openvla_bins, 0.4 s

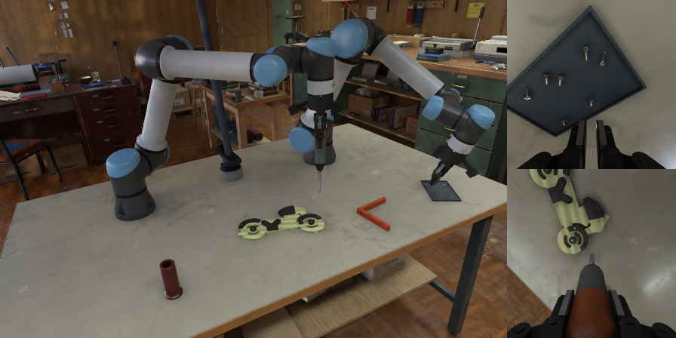R 208 -91 1076, 7 90 43, 21 -44 88, 35. L 663 38 1259, -18 74 65, -74 34 -59, 10. Camera 1445, -7 -90 -44

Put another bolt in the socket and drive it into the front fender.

128 128 128 128 128 128 3 129 134 131 128 125 127 30
